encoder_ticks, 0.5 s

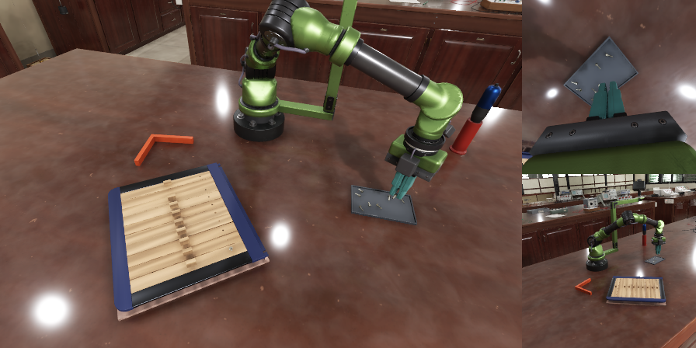R joints -21 55 60 86 -71 80 95, 255 411 68, -2 1 -100, 48 88 0, 6. Camera 785 231 508, -72 -20 -66, -29 96 2
1812,2672,2733,3031,1238,2956,3129,6

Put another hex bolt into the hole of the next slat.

2052,2652,2872,3148,1327,3068,2606,0
